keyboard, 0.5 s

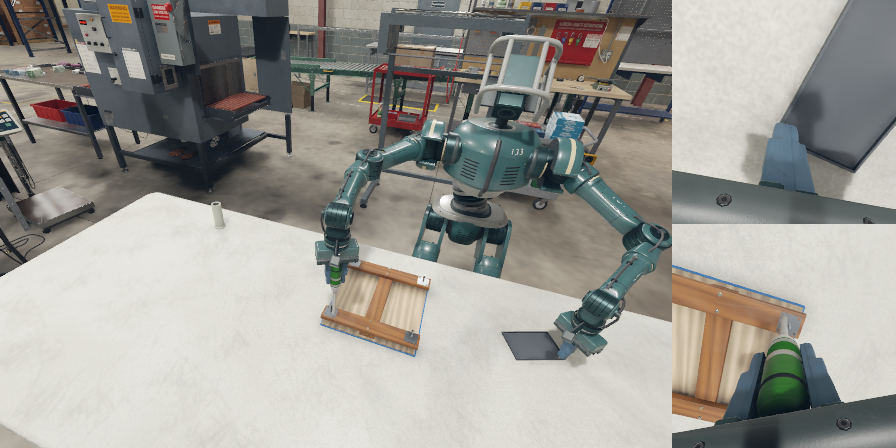R 25 643 669, 0 100 -1, -99 0 -17, 31. L 692 813 565, -1 100 1, -28 -1 96, 0. Base. Camera 1595, 2 56 82, 100 -4 0

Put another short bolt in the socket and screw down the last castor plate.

R> x31 L> a1 r4 s1
